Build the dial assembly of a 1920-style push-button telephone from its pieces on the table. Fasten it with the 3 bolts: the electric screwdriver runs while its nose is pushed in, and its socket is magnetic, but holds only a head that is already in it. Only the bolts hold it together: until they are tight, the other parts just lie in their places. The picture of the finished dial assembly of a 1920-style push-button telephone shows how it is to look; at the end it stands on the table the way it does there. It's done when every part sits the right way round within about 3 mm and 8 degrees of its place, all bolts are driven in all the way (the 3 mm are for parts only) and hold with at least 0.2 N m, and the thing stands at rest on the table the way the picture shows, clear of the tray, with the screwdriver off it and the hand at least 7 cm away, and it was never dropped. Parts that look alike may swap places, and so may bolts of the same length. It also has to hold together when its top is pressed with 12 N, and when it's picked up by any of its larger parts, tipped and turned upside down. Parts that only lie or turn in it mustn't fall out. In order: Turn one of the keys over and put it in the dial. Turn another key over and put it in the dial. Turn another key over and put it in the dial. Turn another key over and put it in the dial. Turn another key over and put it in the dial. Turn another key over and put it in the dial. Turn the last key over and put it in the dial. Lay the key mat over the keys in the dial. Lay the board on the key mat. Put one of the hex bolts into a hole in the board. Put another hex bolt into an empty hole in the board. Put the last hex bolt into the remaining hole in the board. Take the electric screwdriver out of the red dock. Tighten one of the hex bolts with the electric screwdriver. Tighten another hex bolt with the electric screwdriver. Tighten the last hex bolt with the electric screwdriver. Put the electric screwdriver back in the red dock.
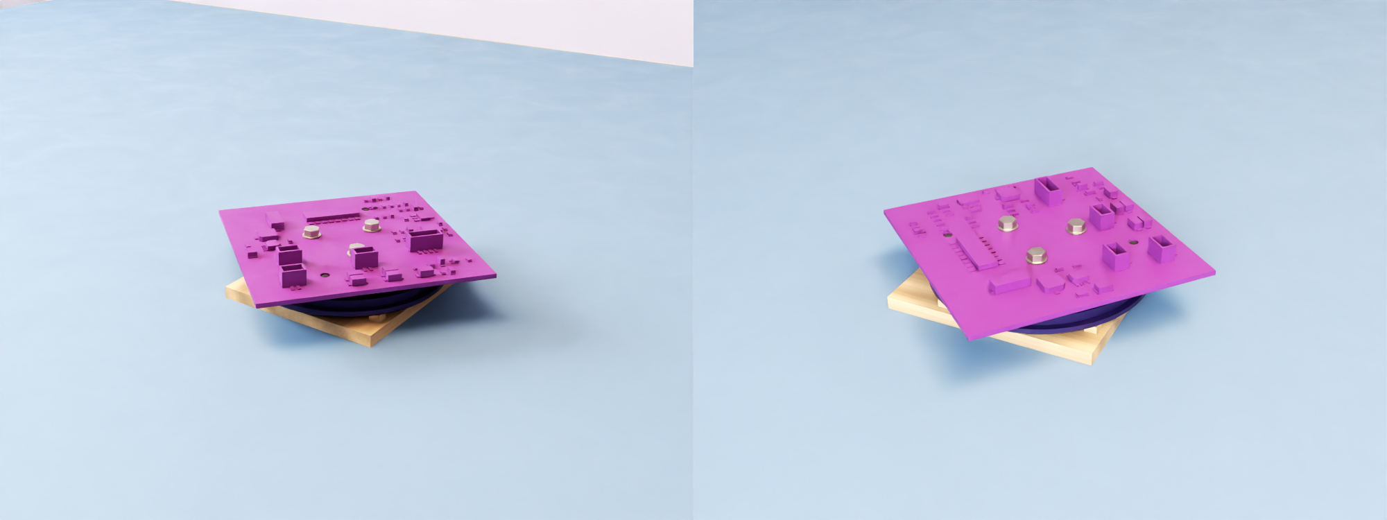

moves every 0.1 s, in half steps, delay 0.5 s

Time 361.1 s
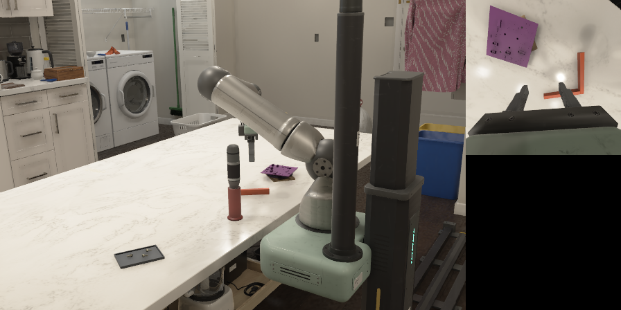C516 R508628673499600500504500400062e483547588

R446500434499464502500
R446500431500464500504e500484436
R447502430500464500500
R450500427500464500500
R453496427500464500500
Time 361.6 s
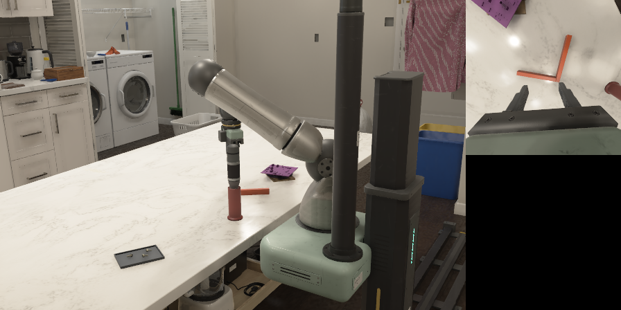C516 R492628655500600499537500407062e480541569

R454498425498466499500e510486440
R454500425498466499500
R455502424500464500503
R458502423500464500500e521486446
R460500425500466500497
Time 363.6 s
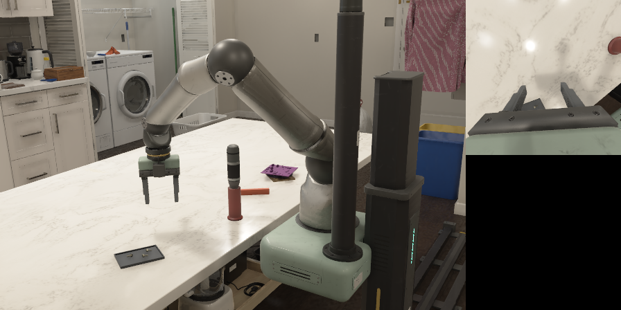C516 R443629572501600499598500518070e498528514

R478520443498476499500
R485526466499486502500
R493524483499494502500
R498514496
hold
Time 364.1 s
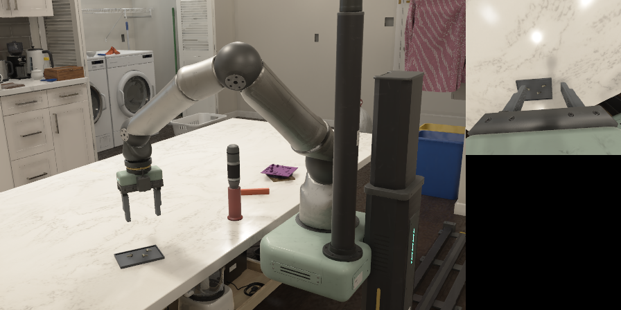C516 R434631550501600500587499549070e500530507

hold
hold
hold
hold
hold
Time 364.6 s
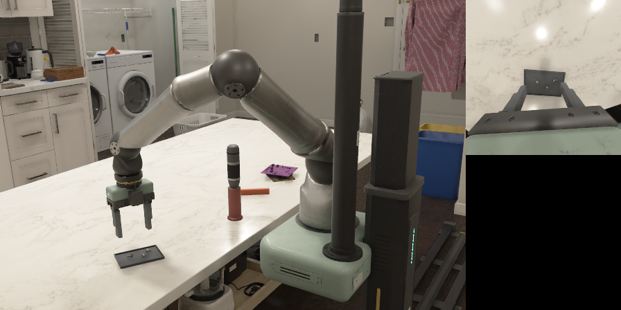C516 R431636543501600500582499557070e499532506

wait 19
R500500500500498500494
R498496499502492501500
R498488496503482503485
R498494493505464504500e513492498
R498508490506448505486
R496520489506440508500
R498524490505438510489
R498524490503442508500
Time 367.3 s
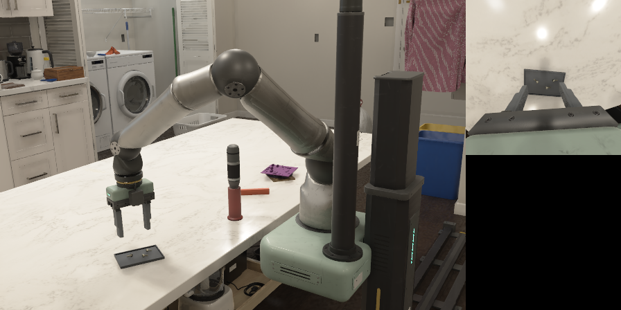C516 R431636543501600500579499561052e500531506

R499524489503446508495e498490517
R499522492502458507500
R501518493500472506500
R500512497500484503500
R501506498
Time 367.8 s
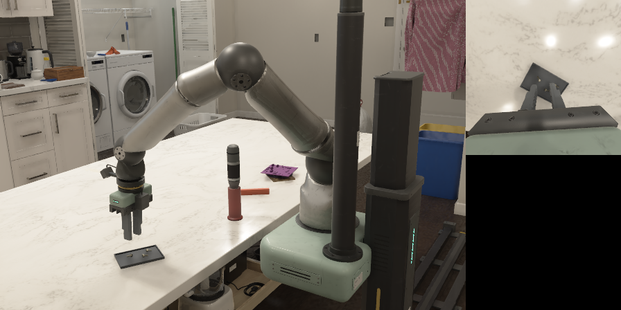C516 R430639541493600504539500592025e501527509

hold
hold
hold
hold
hold
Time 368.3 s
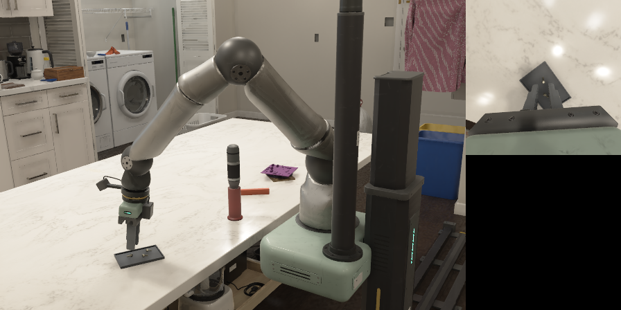C516 R430644539487599502510499600020e501526512

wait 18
R499506502
R499516502500502500500
R499522502
R498520499
R498516499
R498516499500502500500
R499514502
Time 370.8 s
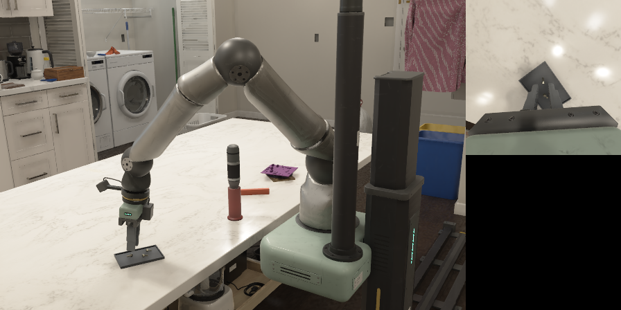C516 R430646539487599502511499599020e499527512

R499510502
R500504500
R501504498
hold
hold
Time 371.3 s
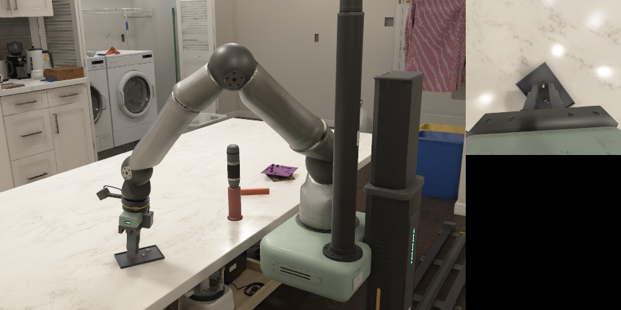C516 R429651539487599502512499599020e497530512

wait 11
R501502498
R501500498500500500497
hold
R500500500500500500497
hold
R500500500500500500497
hold
R500500500500500500497
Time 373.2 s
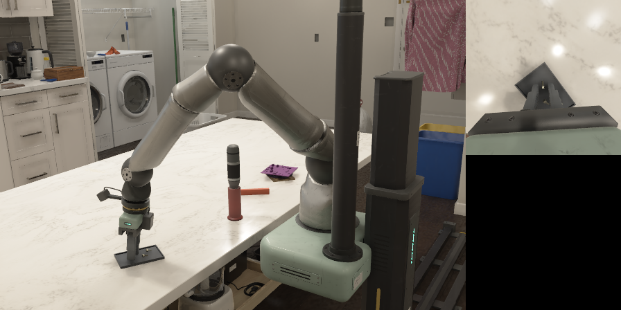C516 R430651539487599502512499599017e497530513

hold
hold
hold
hold
R500496500
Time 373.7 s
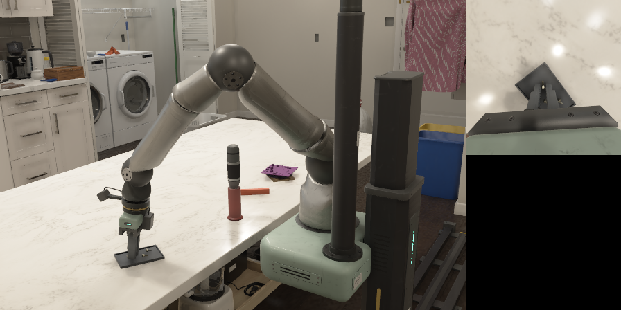C516 R429651539487599502512499599009e497530513

R500490500
R502482501
R502482501
R500490500
hold
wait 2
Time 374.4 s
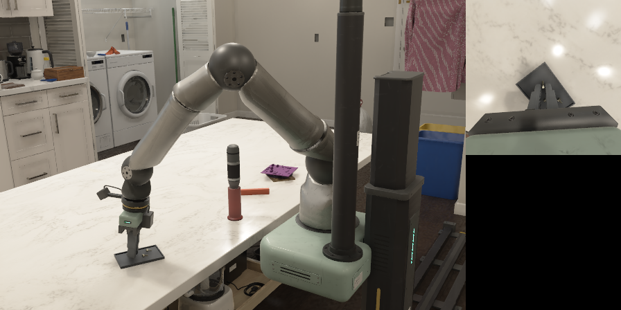C516 R430649539487599502512500599009e498528513

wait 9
R502488504
R503468508500502497500e515488495
R509456526500512494500
R519460551498524490500
R526470573496532486500
R529478579496536483500
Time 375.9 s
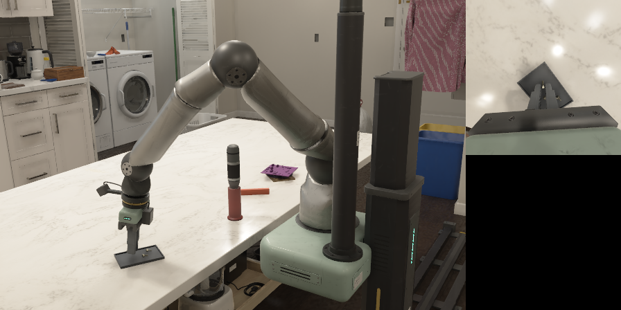C516 R430647539487599502512499599009e499527513

R529486579496536483500e479508521
R531492580493536483500
R529496579492536485500
R531496577491536486500
R532498576491536486500e469514539
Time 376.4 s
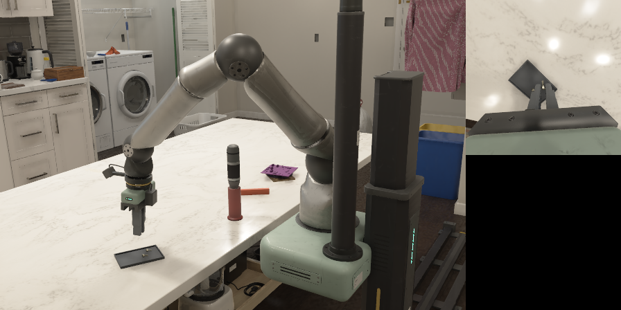C516 R435638552496600501531500595009e500524517

R532498579491536486500
R532498579489536488500
R537498583488538489500
R538500581488538489500e469520563
R536502580487536491500
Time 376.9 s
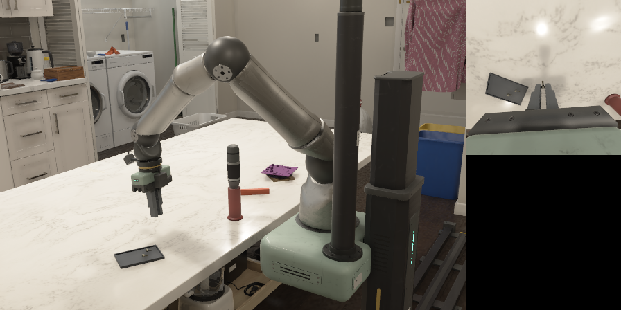C516 R444635573510599492562500578009e492527527

R535502579485536492500
R535502576485536492500e477526575
R537502573484536494500
R540502573483538495500
R543502572484538497500e494524583
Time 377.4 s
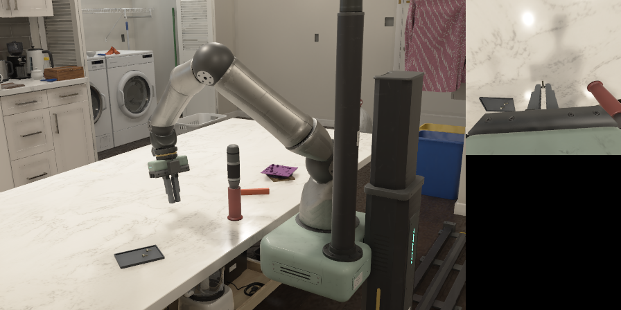C516 R454635595515596477586499551009e484532544

R543504572484538497500
R543502572483538498500
R544500574483538501500e511526587
R544498571483536501500
R544498571483536501500
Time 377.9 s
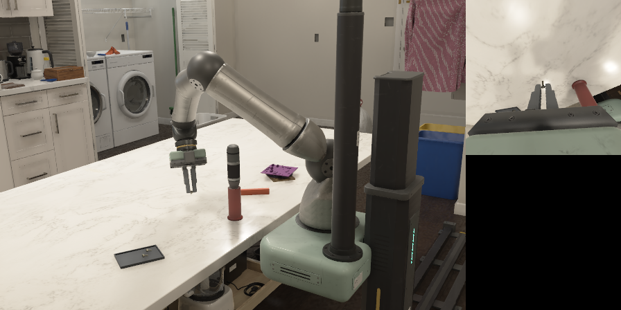C516 R466635616508590457598500518009e481538567

R547500571483538504500
R551498566483538507500e536524580
R552498565485538508500
R554500566485538508500e556514579
R554500566485538508500e572504579
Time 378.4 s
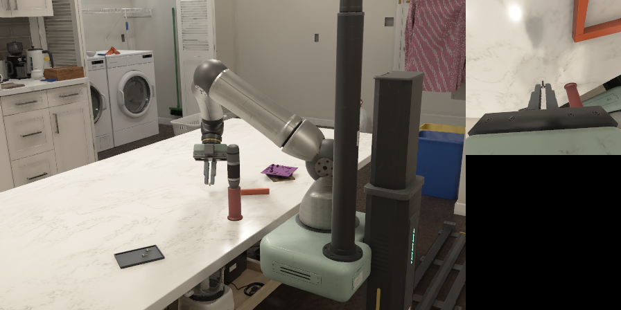C516 R478636635490582443598499482009e486546591

R554500566486538509500e584498574
R555498564488538511500
R557498563488538511500e586504560
R555500562488538514500
R561500564490540515500e592506549
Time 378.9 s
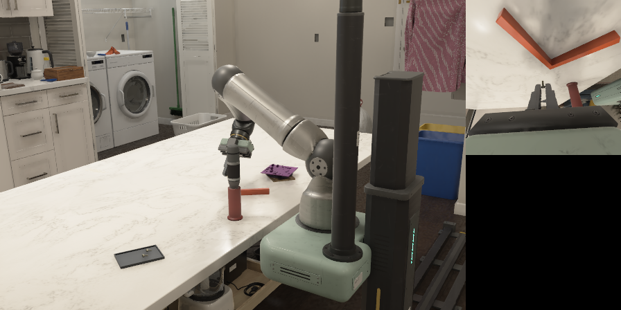C516 R493635654463571440585500447009e501550613

R558504561491538513500
R559502560492538515500
R555506559492538515500e583514530
R556506560494540516500
R554504560494538516500
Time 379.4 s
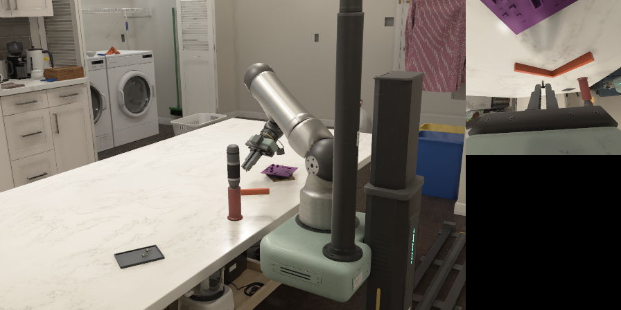C516 R509635671435558451560500420009e525552629

R545508555495534514500
R538512544498526511500
R526516528501518508500
R514516515500510506500
hold
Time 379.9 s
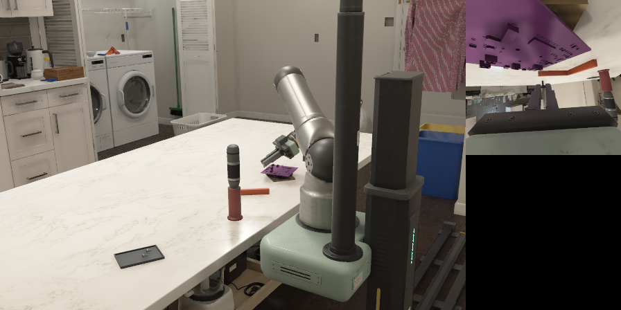C516 R525636687414544476527500404009e546557637

hold
hold
R500500500
hold
hold
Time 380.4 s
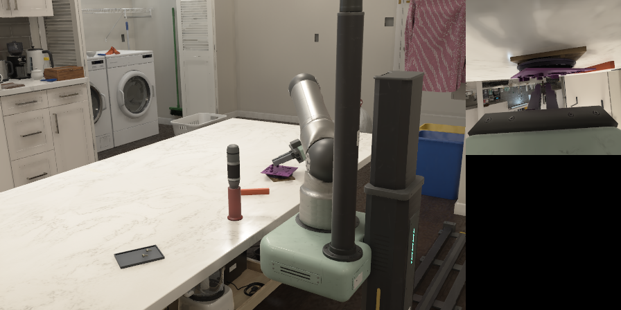C516 R533640696407536491509500400009e554562639

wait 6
R503502500
R504504498
R504506498
R503506500
R502506501
R499504502
R497504500
hold
